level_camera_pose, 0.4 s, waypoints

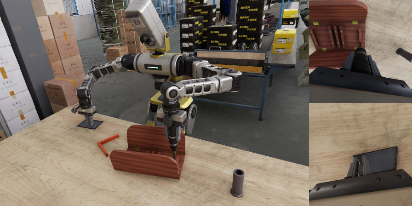R -478 660 1156, 0 100 0, -92 0 39, 14. L 29 511 728, 0 100 0, 86 0 -51, 37. Base. Camera 1462, -4 43 90, 100 10 0
R380665539500600500408500539014 L507628432500600500586500449037 B500500500

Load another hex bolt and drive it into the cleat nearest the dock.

L507629432500600501586500449000
